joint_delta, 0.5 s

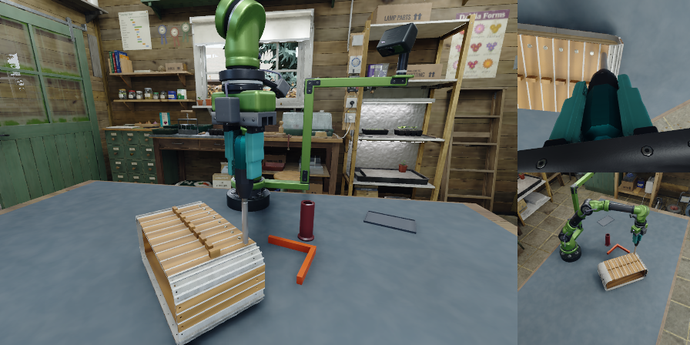R joints -13 32 -2 59 -33 108 3, 485 105 267, -1 1 -100, 45 89 0, 31. Camera 864 198 366, -95 -17 -26, -18 98 0

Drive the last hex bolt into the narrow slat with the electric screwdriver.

R501501501510507486506470
